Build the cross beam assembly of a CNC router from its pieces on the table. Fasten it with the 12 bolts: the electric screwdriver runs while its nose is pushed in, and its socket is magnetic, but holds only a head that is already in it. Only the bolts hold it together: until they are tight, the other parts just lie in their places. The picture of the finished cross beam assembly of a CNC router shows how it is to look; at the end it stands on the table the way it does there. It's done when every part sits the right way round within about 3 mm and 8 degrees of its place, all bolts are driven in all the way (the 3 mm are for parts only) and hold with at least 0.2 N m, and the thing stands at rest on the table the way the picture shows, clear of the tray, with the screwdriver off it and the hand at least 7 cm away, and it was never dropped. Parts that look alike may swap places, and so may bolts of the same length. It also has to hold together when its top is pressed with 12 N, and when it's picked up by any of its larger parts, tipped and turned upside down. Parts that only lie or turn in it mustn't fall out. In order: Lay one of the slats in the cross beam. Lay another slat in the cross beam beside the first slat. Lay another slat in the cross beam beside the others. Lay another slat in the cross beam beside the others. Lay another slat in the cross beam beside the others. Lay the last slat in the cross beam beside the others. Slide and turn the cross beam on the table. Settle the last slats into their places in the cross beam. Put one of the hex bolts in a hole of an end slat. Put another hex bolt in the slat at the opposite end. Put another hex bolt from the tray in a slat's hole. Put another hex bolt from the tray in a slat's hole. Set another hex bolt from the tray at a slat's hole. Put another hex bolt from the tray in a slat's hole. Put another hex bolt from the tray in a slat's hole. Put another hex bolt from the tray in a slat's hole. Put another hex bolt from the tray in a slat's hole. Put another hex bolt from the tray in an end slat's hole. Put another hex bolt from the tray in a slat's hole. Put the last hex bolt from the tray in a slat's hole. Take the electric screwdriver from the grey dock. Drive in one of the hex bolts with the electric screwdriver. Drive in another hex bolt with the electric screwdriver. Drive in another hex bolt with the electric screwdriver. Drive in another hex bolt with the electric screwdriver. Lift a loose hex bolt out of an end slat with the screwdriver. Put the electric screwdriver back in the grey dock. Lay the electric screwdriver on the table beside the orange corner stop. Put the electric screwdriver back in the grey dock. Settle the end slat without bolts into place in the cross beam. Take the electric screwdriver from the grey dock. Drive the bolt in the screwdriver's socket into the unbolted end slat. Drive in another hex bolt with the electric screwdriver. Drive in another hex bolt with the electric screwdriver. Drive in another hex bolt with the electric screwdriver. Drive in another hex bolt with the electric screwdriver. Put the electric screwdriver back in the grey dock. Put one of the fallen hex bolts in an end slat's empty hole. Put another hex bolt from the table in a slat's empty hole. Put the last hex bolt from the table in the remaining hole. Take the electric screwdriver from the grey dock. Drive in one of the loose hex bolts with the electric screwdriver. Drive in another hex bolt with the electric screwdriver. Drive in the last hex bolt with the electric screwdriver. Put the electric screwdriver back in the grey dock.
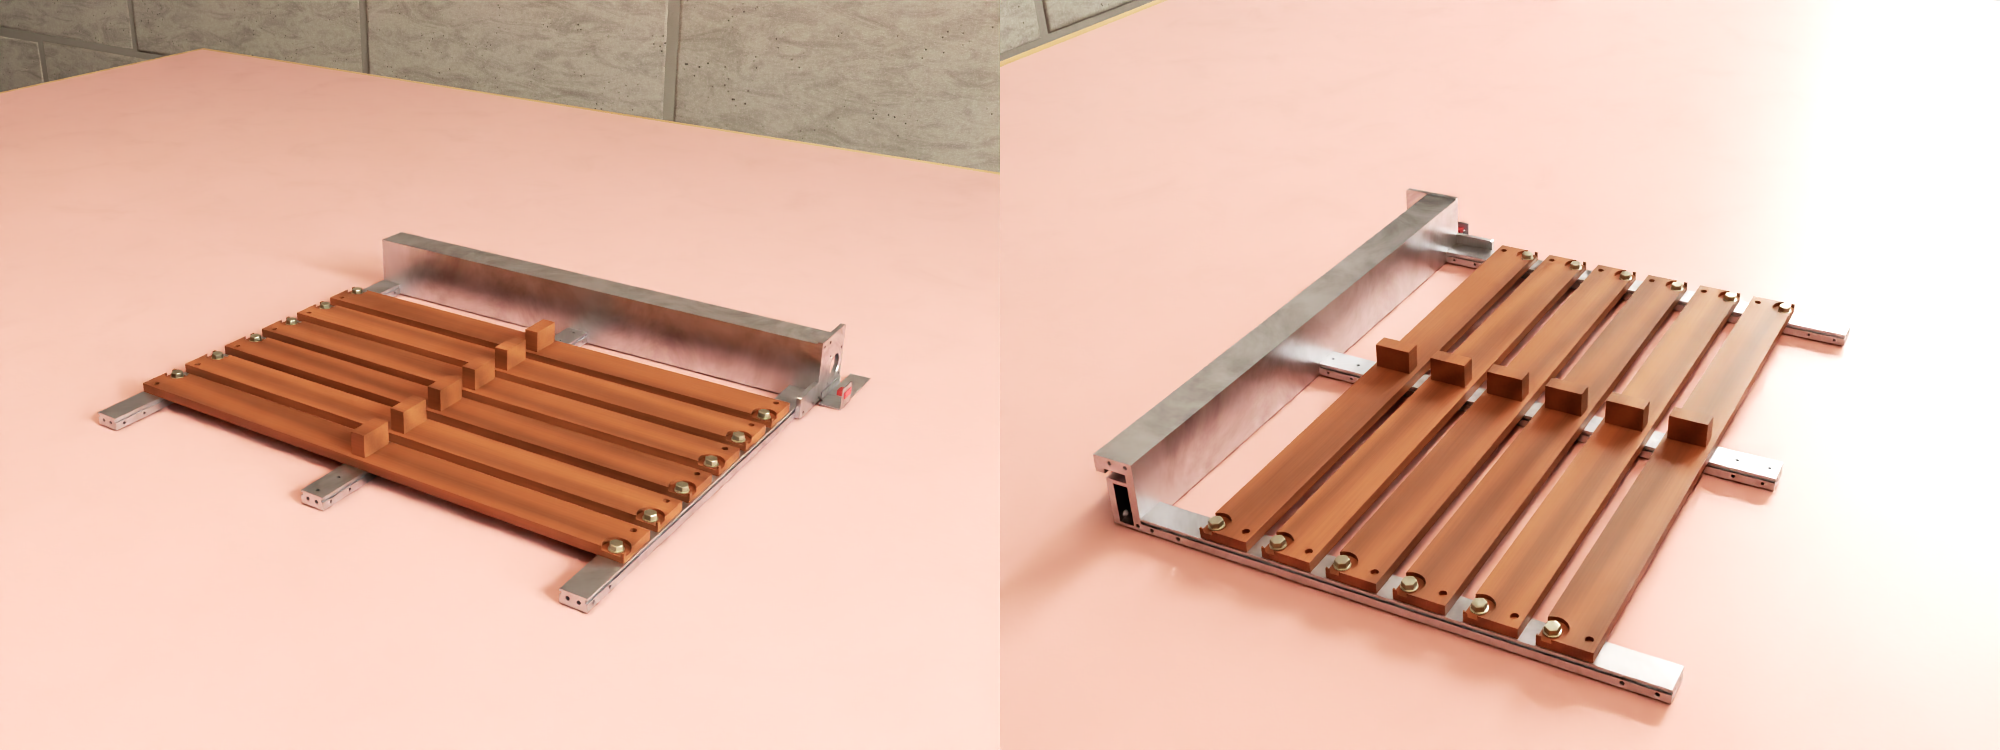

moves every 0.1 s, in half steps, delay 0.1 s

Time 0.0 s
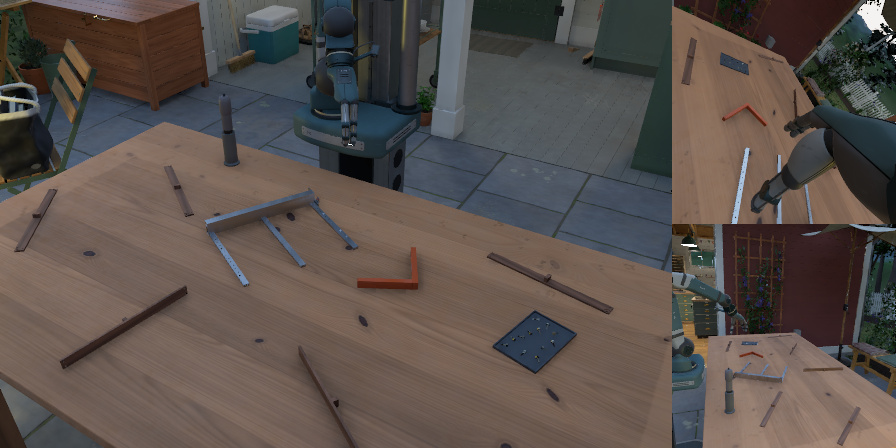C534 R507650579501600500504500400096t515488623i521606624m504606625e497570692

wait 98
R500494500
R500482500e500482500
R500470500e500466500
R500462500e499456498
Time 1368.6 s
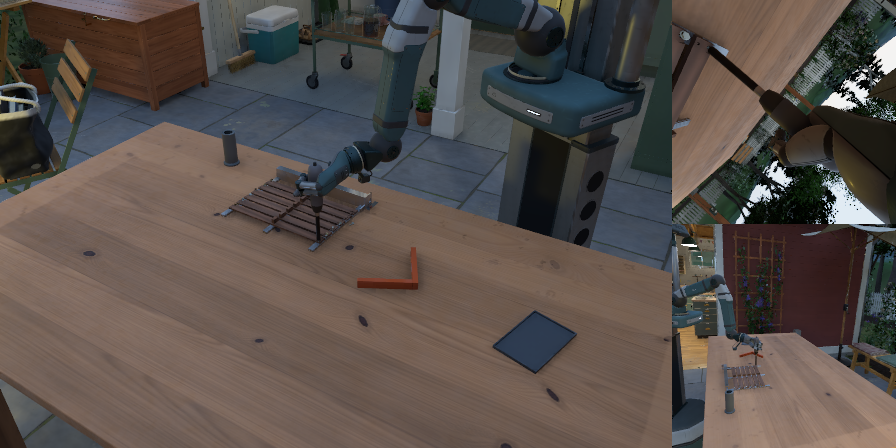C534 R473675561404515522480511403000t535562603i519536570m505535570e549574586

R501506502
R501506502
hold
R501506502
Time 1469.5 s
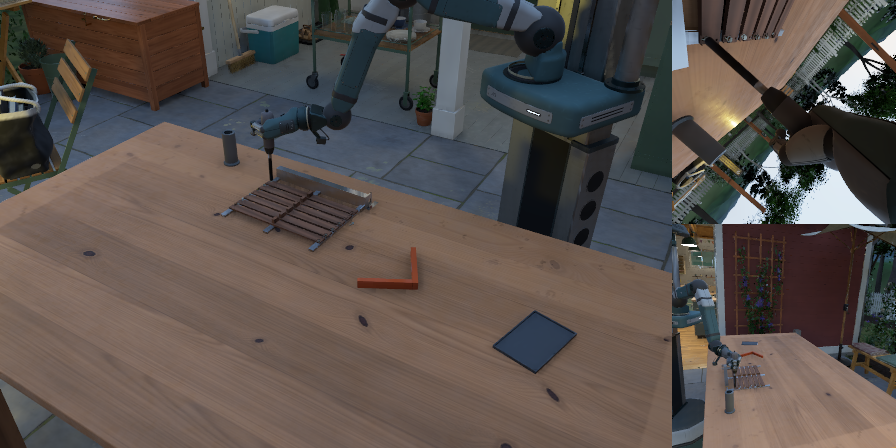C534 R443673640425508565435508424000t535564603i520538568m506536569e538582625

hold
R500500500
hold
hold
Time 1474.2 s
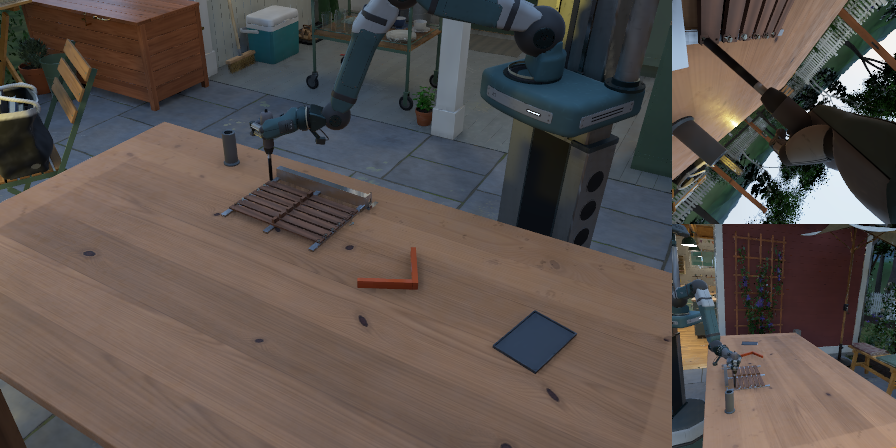C534 R443673640425508566435508424000t535564603i520538568m505536569e538583625

hold
Ri501508490
hold
R499500503
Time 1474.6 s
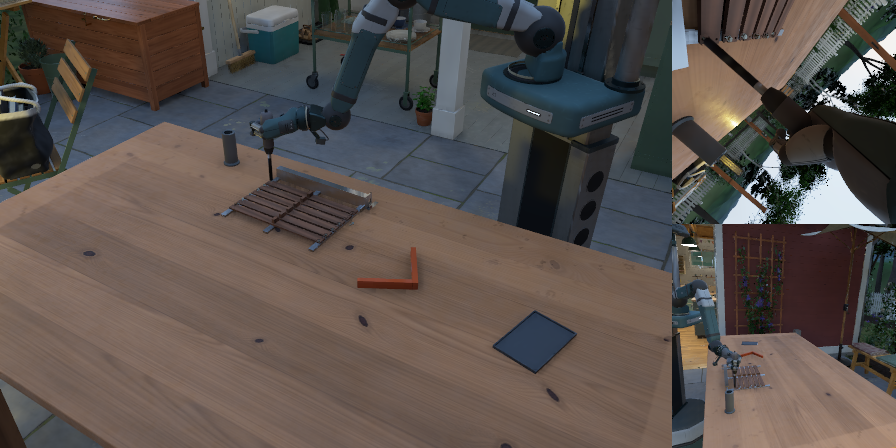C534 R443673640425508566435508424000t535564603i520538568m505536569e538583625

R496500505
R494500506502500499500
R496500505m501508489
R500500500
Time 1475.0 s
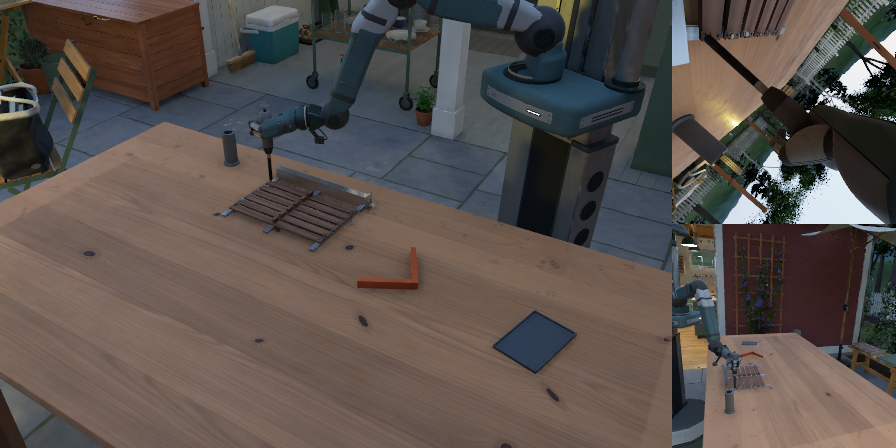C534 R442673641425508566435509425000t535564603i520538568m505536569e538583625

R509500495
R510500493501498502500
R499500494
R495500498
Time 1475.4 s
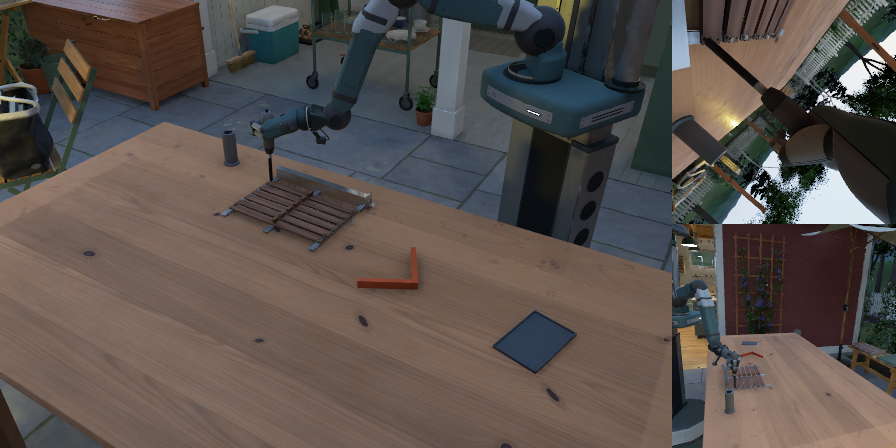C534 R443673640425507565435508424000t535564603i520538568m506536569e538583625

R501500506500500500500
R507500508m500508489
R502500499
R497500495
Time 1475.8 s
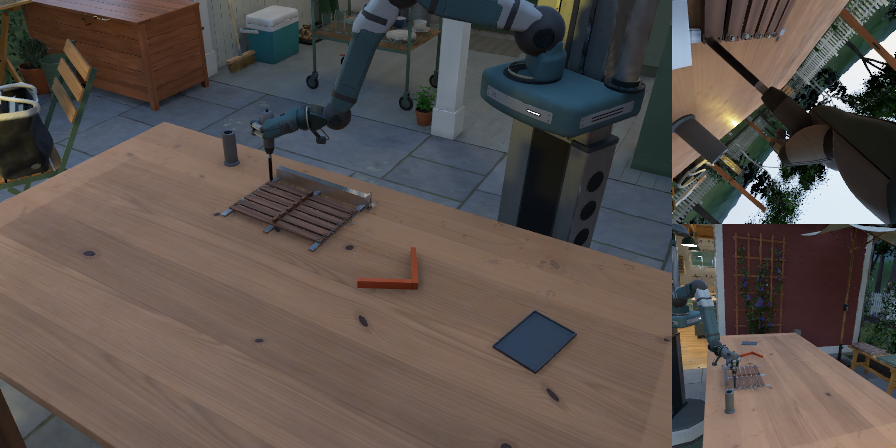C534 R443673640425508566435508425000t535564603i520538568m506536569e538583625

R496500502500500500500
R499500507
R501500502
R501500497
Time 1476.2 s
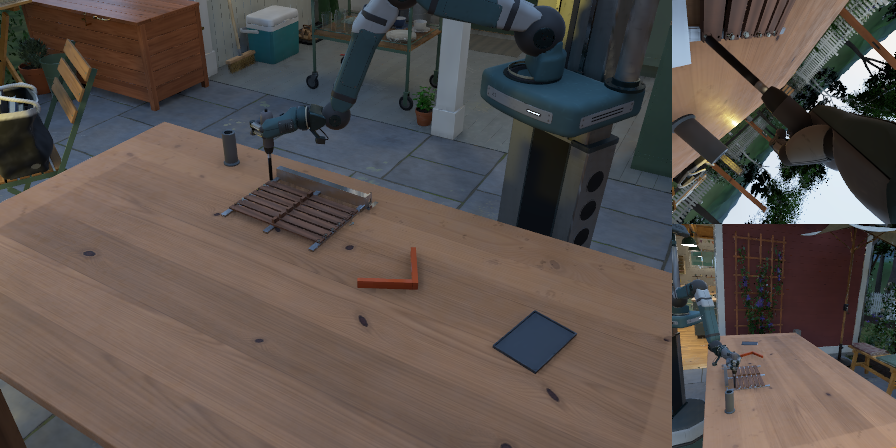C534 R443673641425508566435508425000t535564603i520538568m506536569e538583625

Ri500507489
hold
hold
hold
hold
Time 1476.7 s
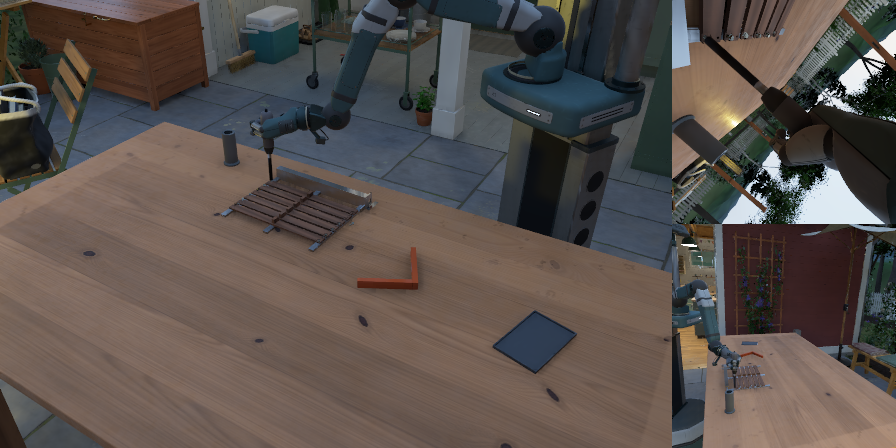C534 R443673640425508566435508425000t535564603i520538568m506536568e538583625

R499500498
R496500497
R494500497
hold
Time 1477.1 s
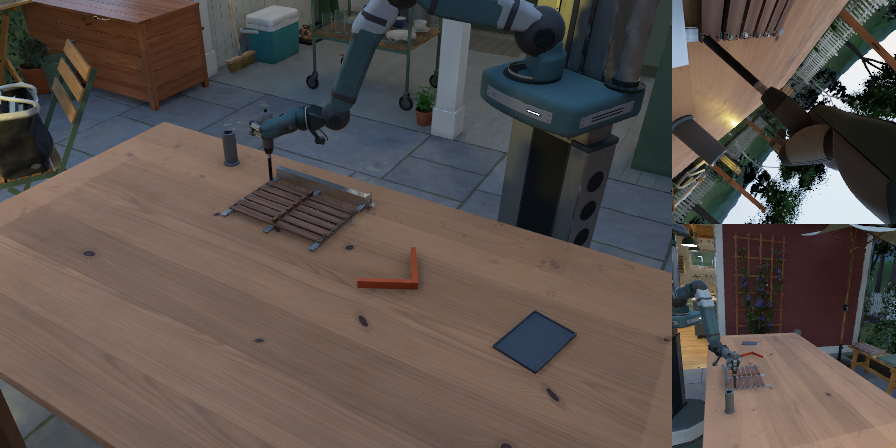C534 R442673640425508566435508425000t535564603i520538568m505536568e538583625

R503500501i500508490
R512500505
R510500501
R502498495i501508490
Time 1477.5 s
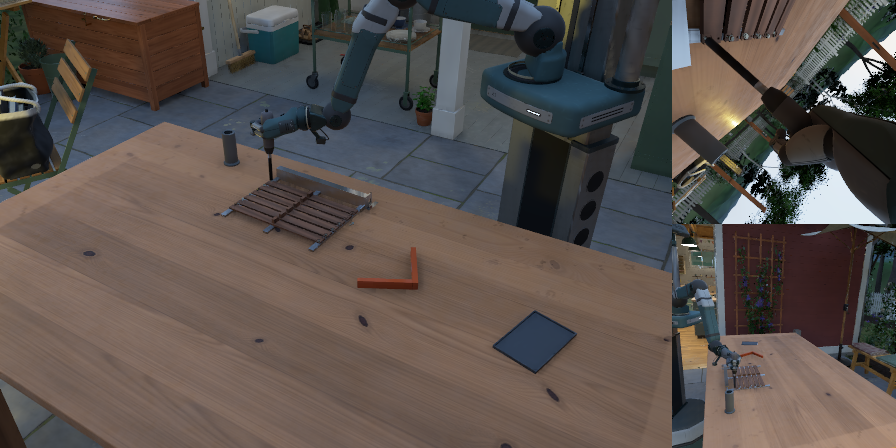C534 R443673640425508566435508425000t535564603i520538568m505536568e538583625

R495498496
R497500506
R502500508m500508490
R506500499
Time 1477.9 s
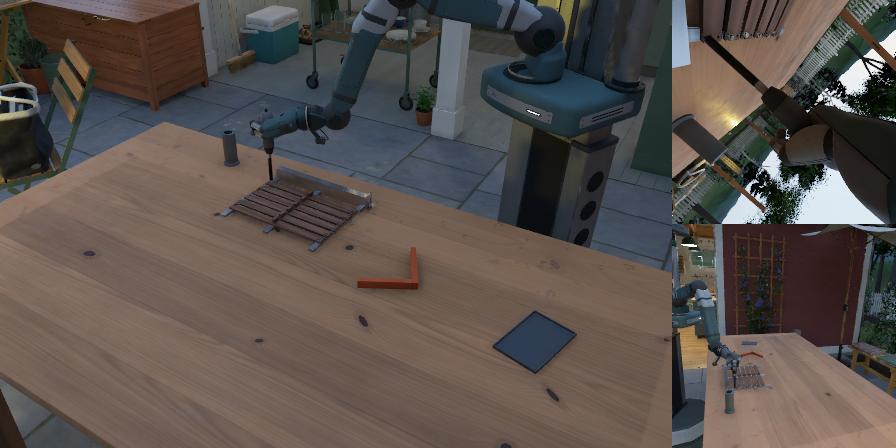C534 R443673641425507566435508425000t535564603i520538568m506536568e538583625

R502500495
R495500498
R494502501
R500502500
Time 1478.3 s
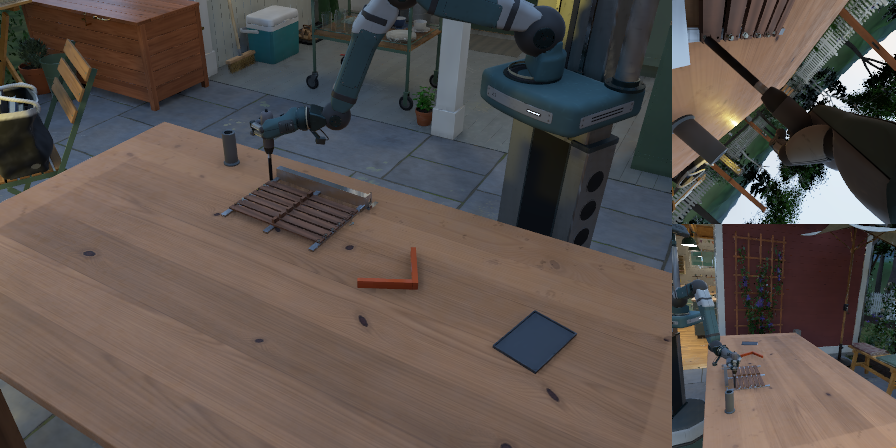C534 R442673640425507566435508425000t535564603i520538568m505536569e538583625

R504502498
hold
Ri500508490
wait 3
R499500498
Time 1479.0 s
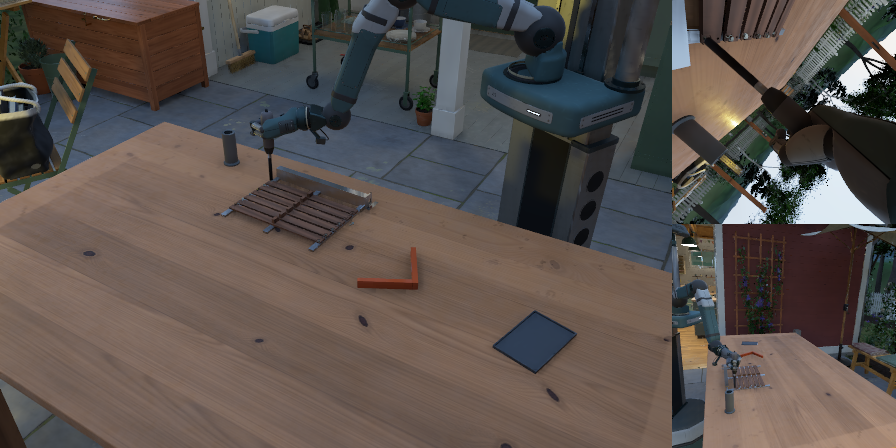C534 R443673640425508566435508425000t535564603i520538568m505536569e538583625

R497500495
R497500495
R498500496
R502498504
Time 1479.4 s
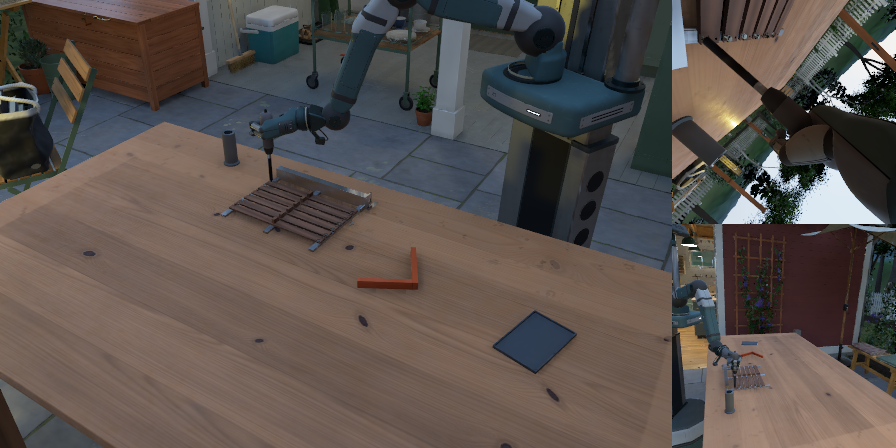C534 R442673640425508565435508424000t535564603i520538568m505536569e538583625

R504498512500502500500
R506498506
R504498495500500500500m501508490
R497498495
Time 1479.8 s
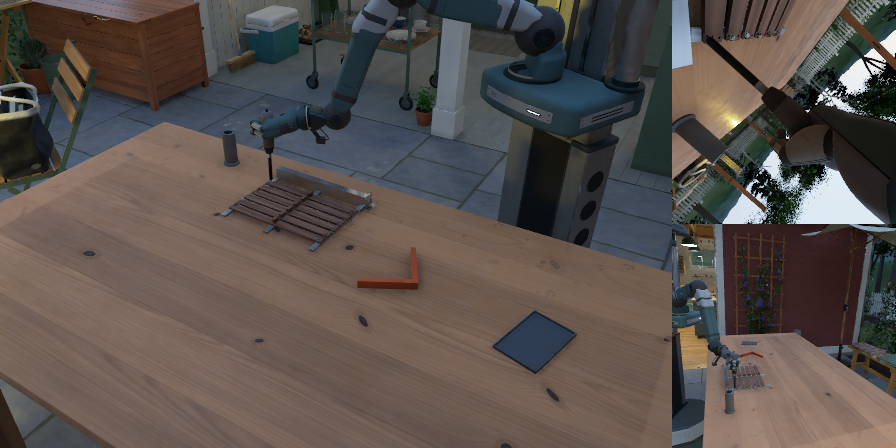C534 R443673641425508566435508425000t535564603i520538568m505536569e538583625

R492500502
R497500504
R507500501
R503500496
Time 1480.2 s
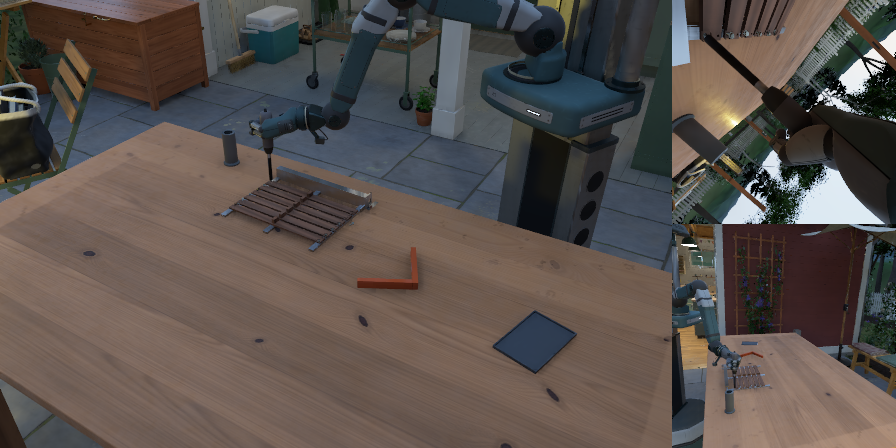C534 R442673641425507566435508425000t535564603i520538568m506536569e538583625

R494500494
hold
R502500499i501508490
hold
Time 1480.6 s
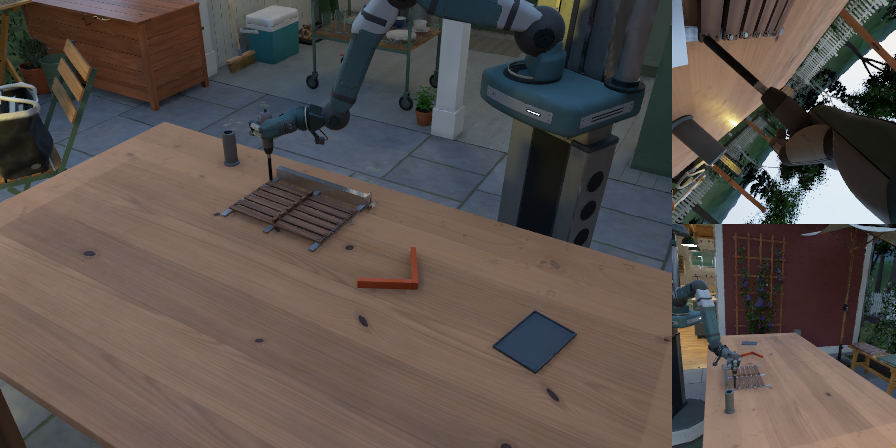C534 R442673640425507566435508425000t535564603i520538568m506536569e538583625

R503500501500500500500
hold
Rm500508490
hold
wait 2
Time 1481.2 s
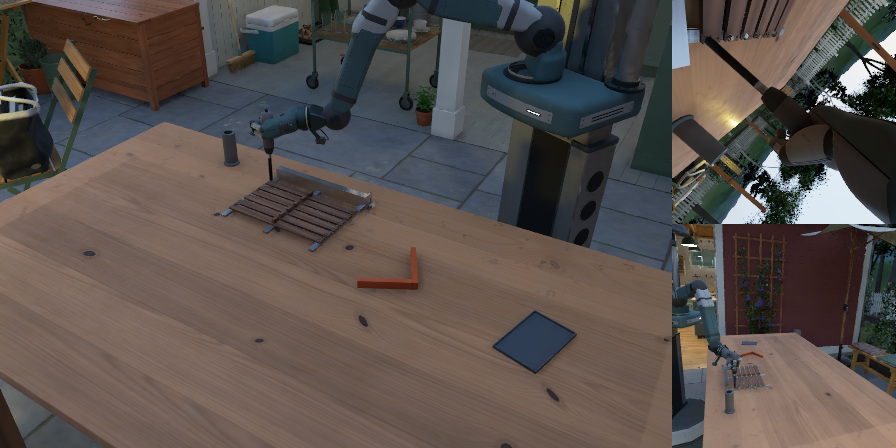C534 R443673640425507566435508425000t535564603i520538568m506536569e538583625

hold
hold
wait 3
R500504500
R500506500
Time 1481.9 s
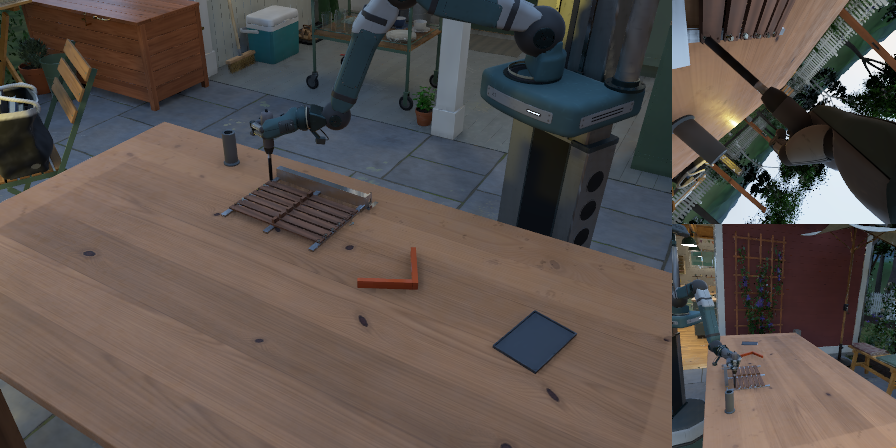C534 R443673640425508566435508425000t535564603i520538568m505536569e538583625

hold
R500506500
R500508500
hold
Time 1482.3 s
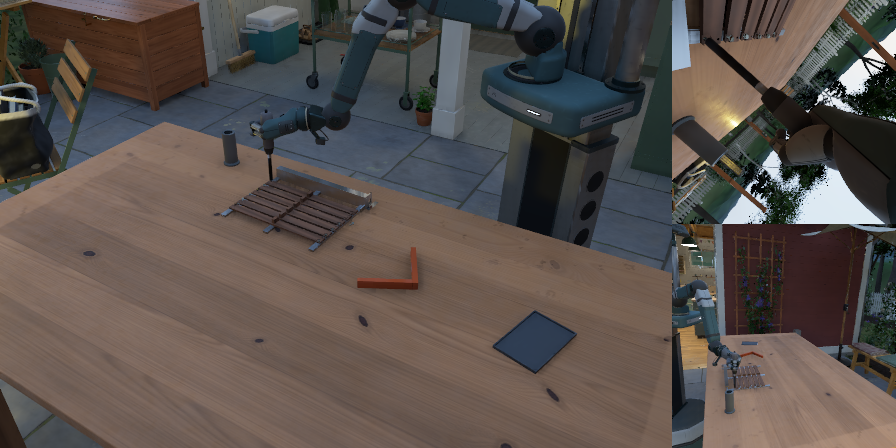C534 R443674640425508566435508425000t535564603i520538568m505536569e538583625

hold
R502506499m500508489
R502508499
hold
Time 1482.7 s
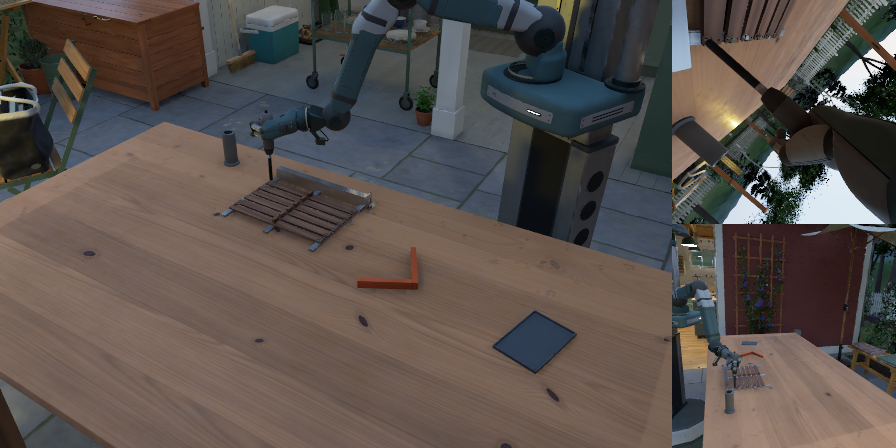C534 R443674640425508566435508425000t535564603i520538568m505536568e538583625

hold
R500508500
hold
hold
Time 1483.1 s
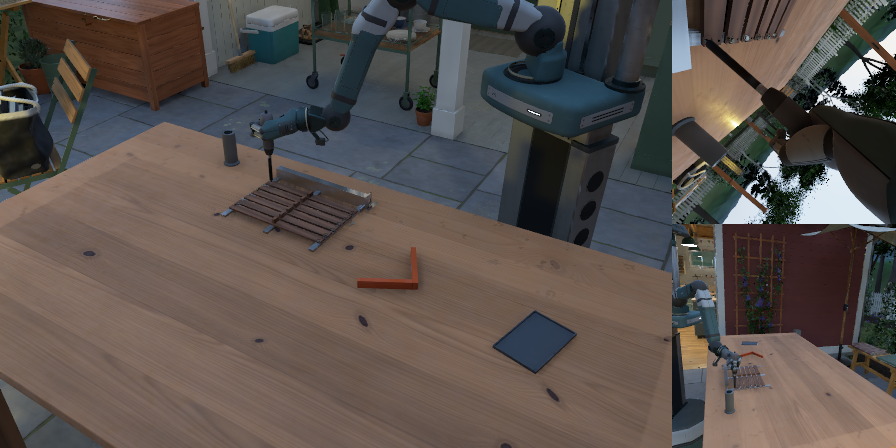C534 R443674640425508566435508424000t535564603i520538568m505536568e538584625

R501508502m501508490
hold
hold
hold
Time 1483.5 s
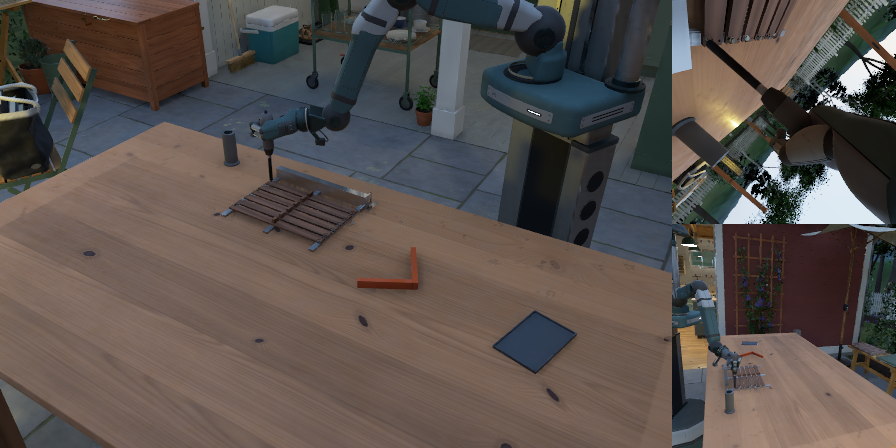C534 R443674640425508566435508425000t535564603i520538568m505536568e538584625

hold
R503510501
hold
R500508500
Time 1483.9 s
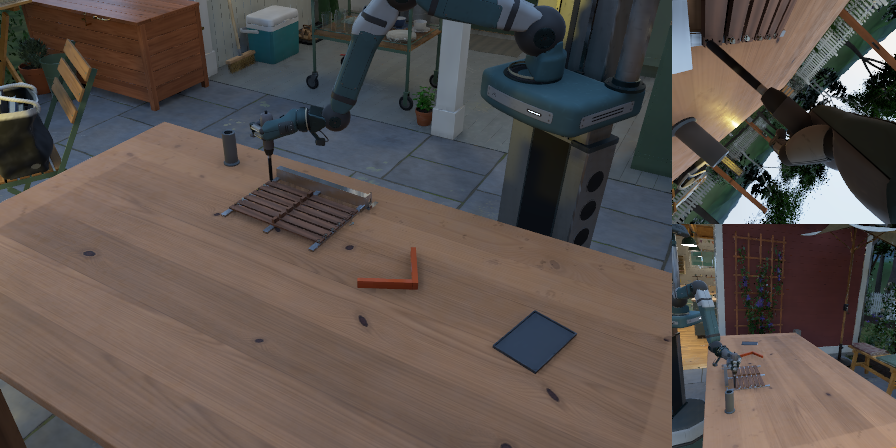C534 R443674640425508566435508425000t535564603i520538568m505536568e538584625

hold
hold
R503508501i501507490
hold
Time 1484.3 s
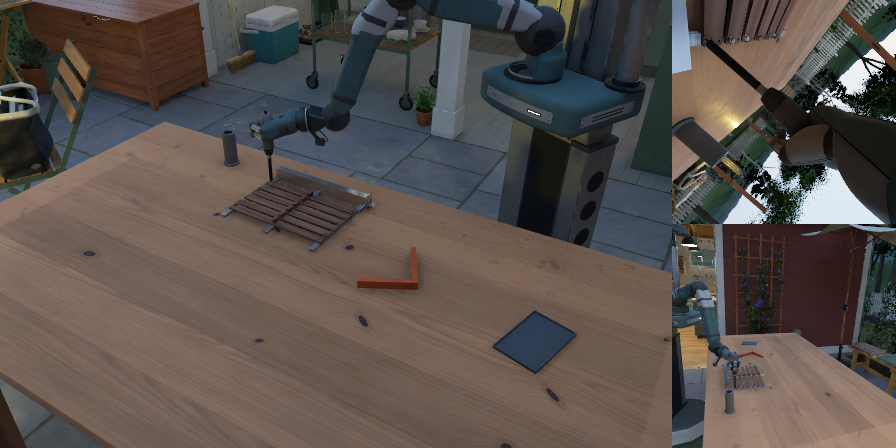C534 R442674640425508566435508424000t535564603i520538568m505536568e538584625

hold
R501510502
hold
hold
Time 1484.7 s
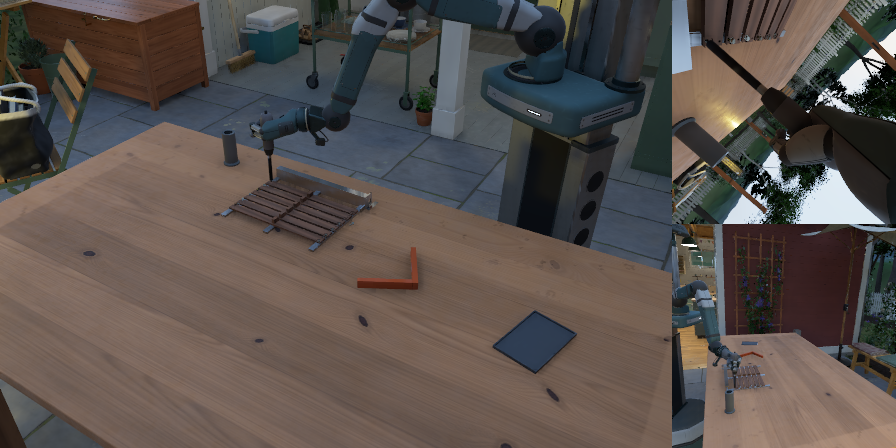C534 R442674640425508566435508424000t535564603i520538568m505536568e538584625

hold
hold
hold
hold
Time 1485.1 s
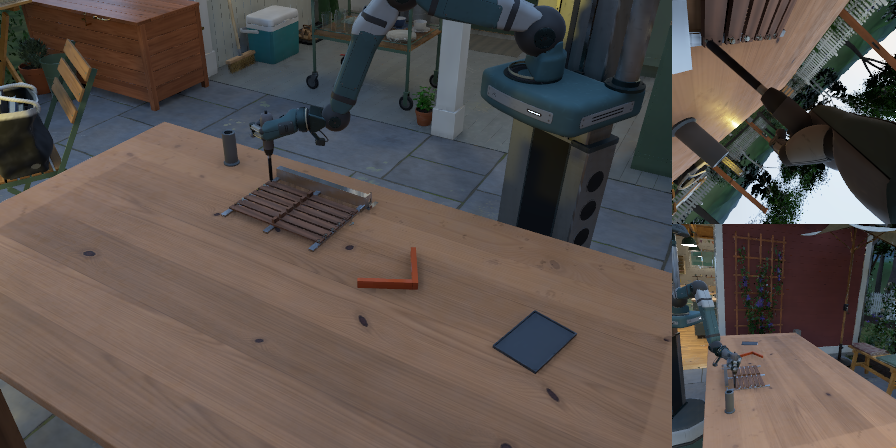C534 R442674640425508566435508424000t535564603i520538568m505536568e538584625

R503510501
hold
hold
Ri500508490
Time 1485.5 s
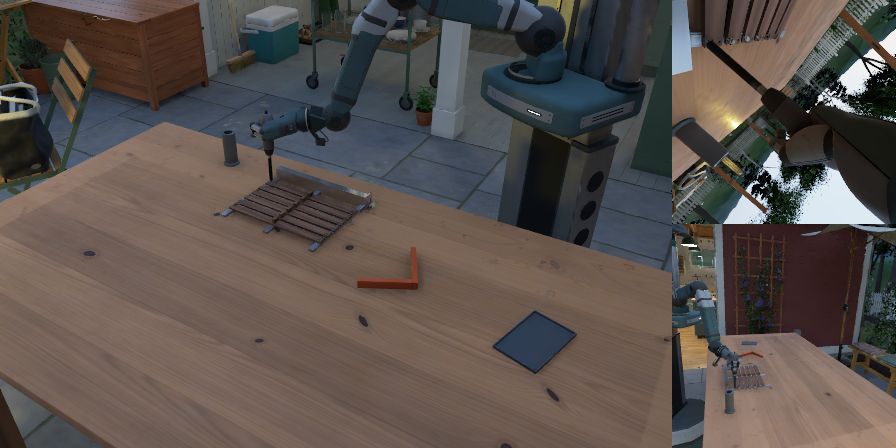C534 R443674640425508566435508424000t535564603i520538568m505536568e538584625

hold
hold
hold
hold
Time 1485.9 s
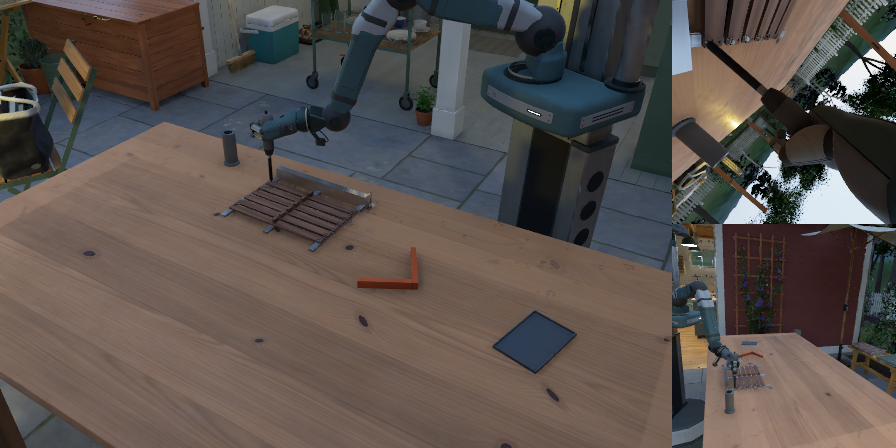C534 R443674640425508566435508424000t535564603i520538568m505536568e538584625

hold
hold
hold
hold
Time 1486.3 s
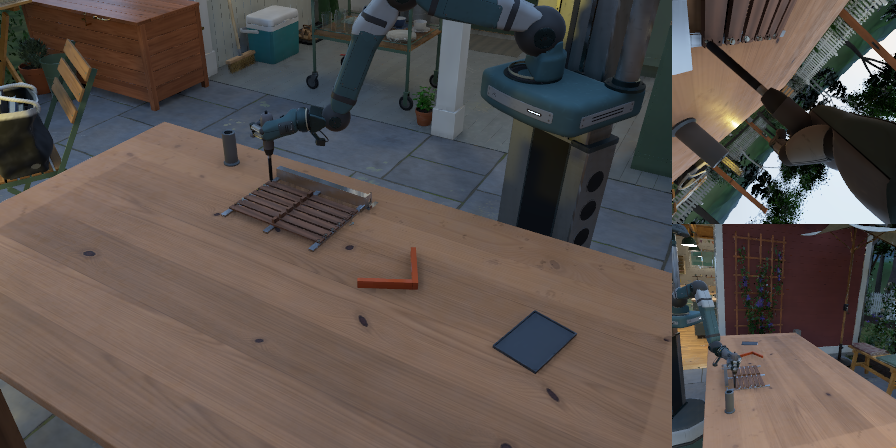C534 R443674640425508566435508424000t535564603i520538568m505536568e538584625

hold
R500510500i501507490
R500512500
hold
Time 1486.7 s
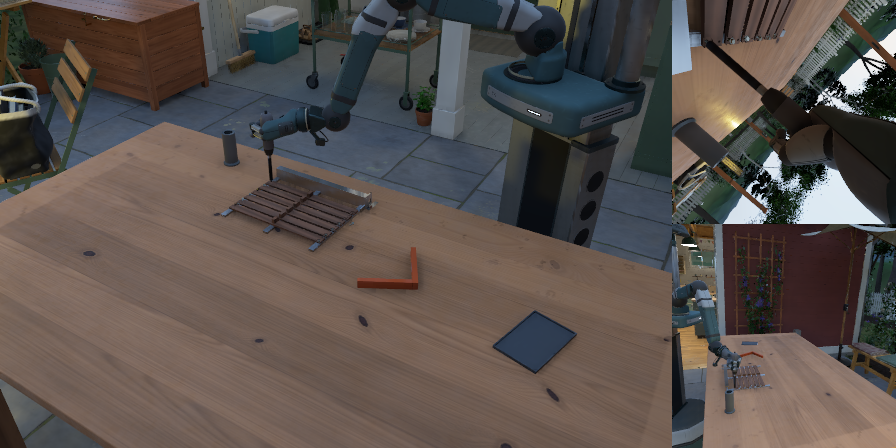C534 R442674640425508566435508424000t535564603i520538568m505536568e538584625

R503512501
hold
hold
hold
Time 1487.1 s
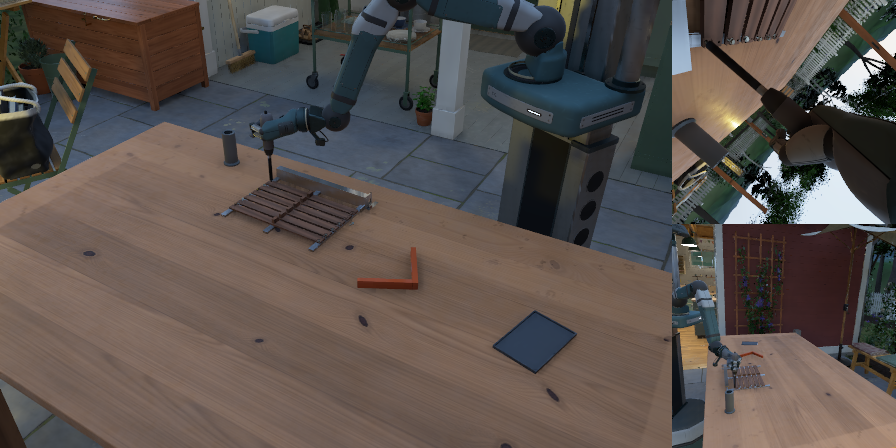C534 R442674640425509565435508424000t535564603i520538568m505536568e538584625

hold
hold
hold
hold
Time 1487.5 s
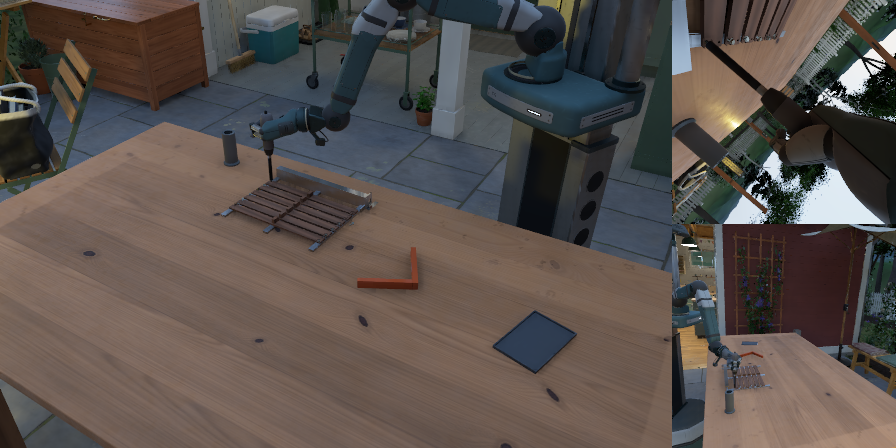C534 R442674640425509565435508424000t535564603i520538568m505536568e538584625

hold
hold
hold
hold
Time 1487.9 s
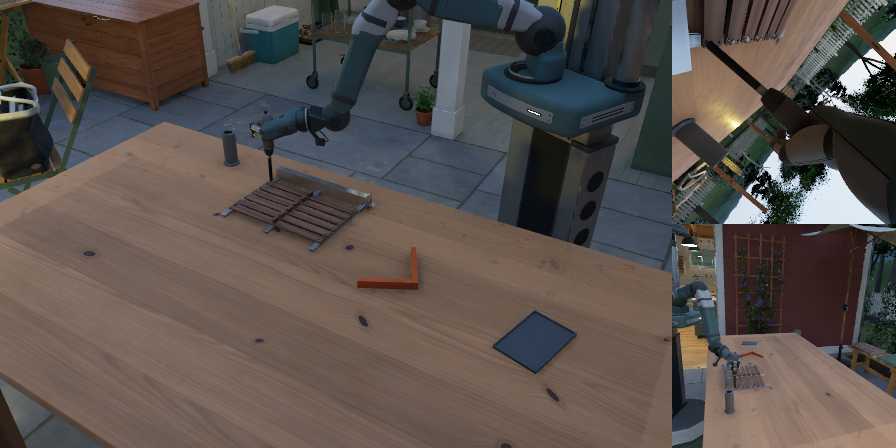C534 R442674640425509565435508424000t535564603i520538568m505536568e538584625

hold
hold
hold
hold
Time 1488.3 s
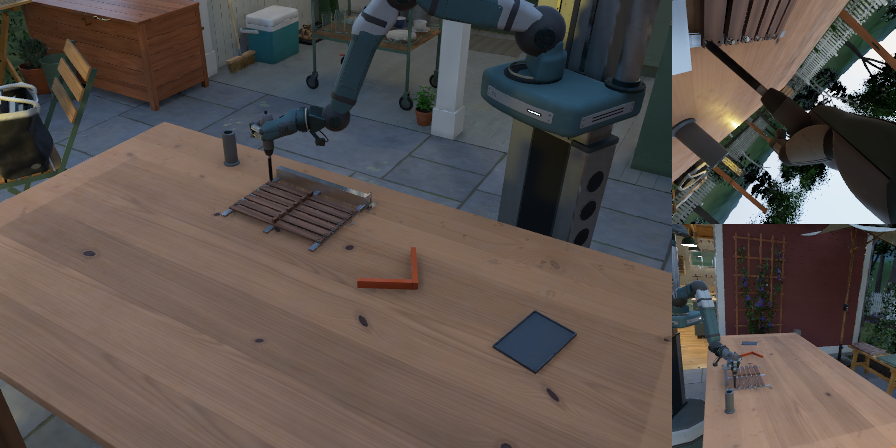C534 R442674640425509565435508424000t535564603i520538568m505536568e538584625

hold
hold
Ri501508490
hold
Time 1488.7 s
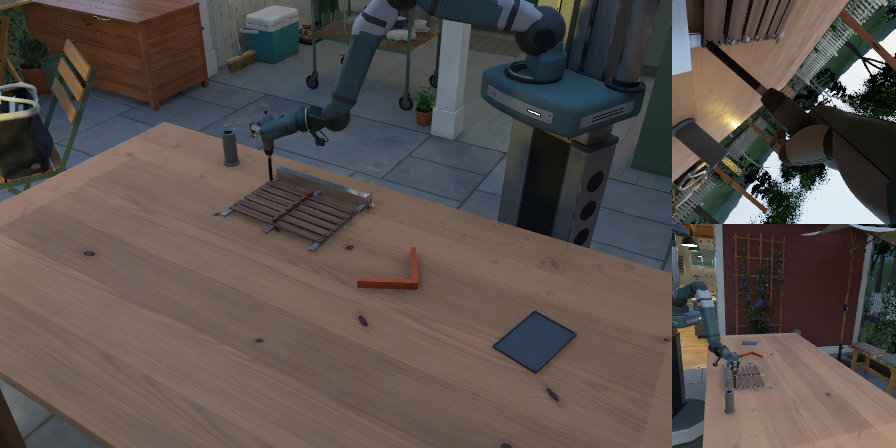C534 R442674640425509565435508424000t535564603i520538568m505536568e538584625

hold
hold
hold
Rm501509490
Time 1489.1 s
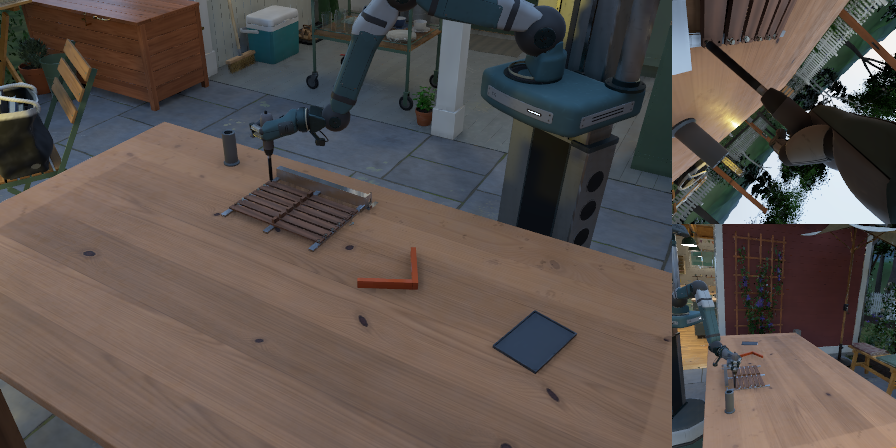C534 R442674640425508565435508424000t535564603i520538568m505536568e538584625

hold
hold
hold
hold
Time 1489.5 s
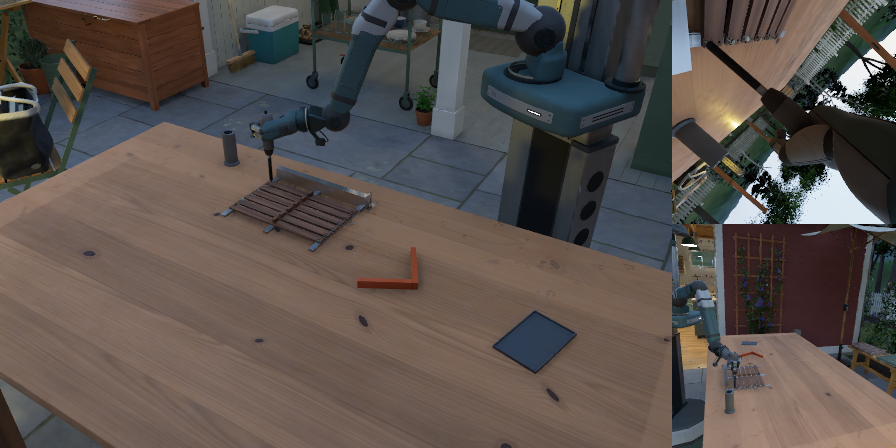C534 R442674640425508565435508424000t535564603i520538568m506536568e538584625

hold
hold
hold
hold
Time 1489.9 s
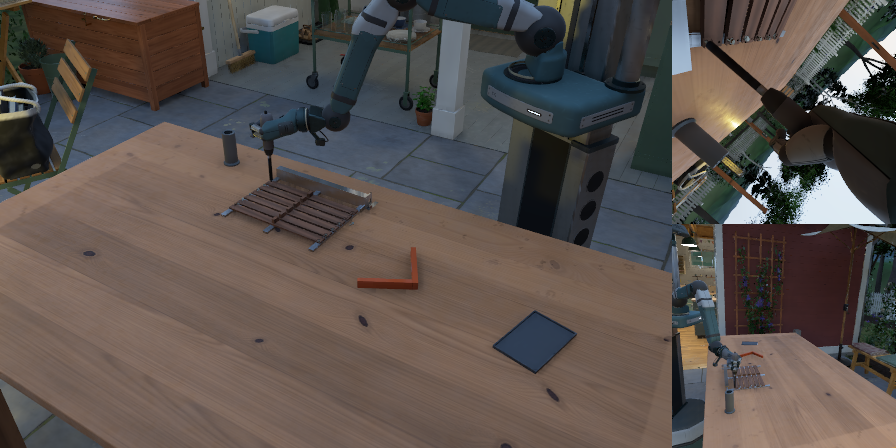C534 R442674640425508565435508424000t535564603i520538568m506536568e538584625

hold
hold
Rm501508490
hold
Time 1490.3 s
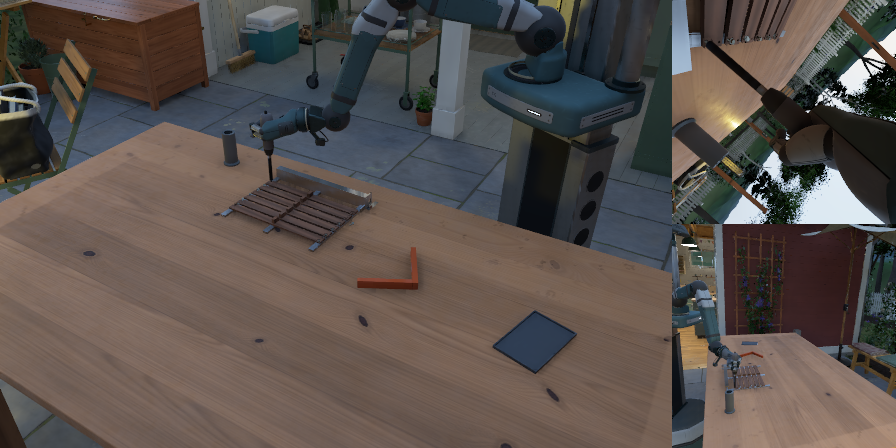C534 R442674640425508565435508424000t535564603i520538568m506536568e538584625

hold
hold
hold
hold
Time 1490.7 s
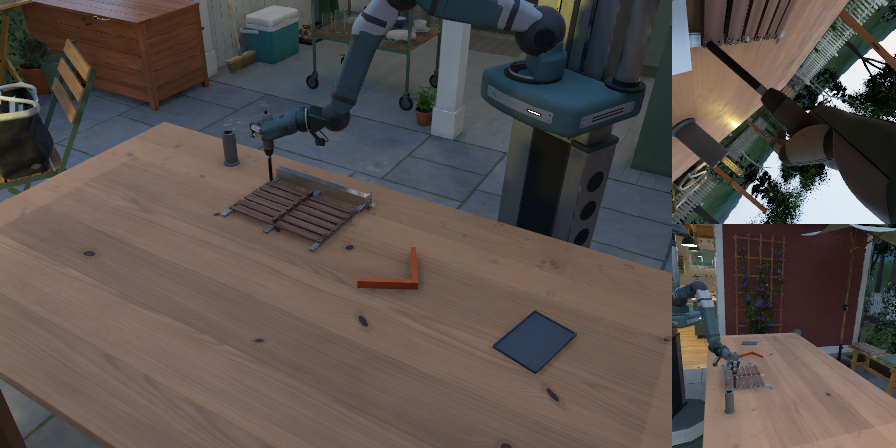C534 R442674640425508565435508424000t535564603i520538568m506536568e538584625

hold
hold
hold
hold
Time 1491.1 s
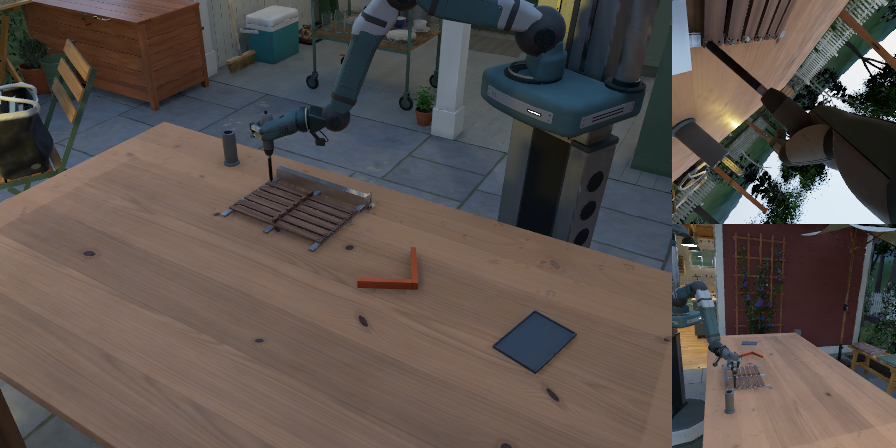C534 R442674640425508565435508424000t535564603i520538568m506536568e538584625

R503510501
hold
hold
hold
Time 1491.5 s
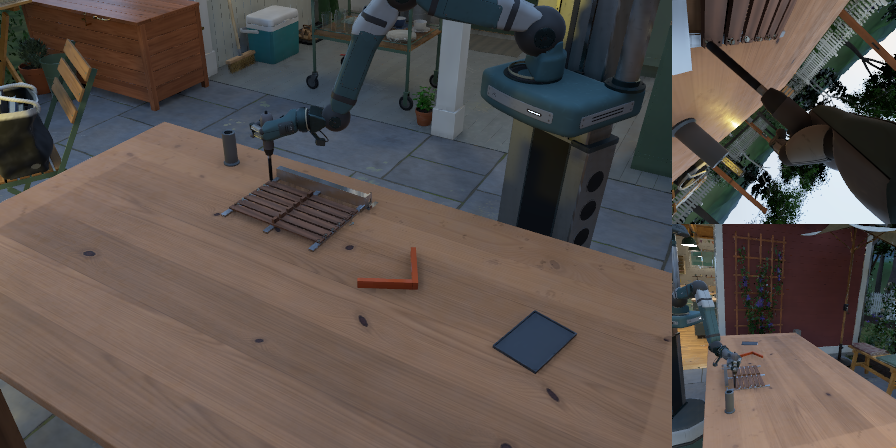C534 R443674640425508565435508424000t535564603i520538568m506536568e538584625

hold
Rm500508490
hold
hold
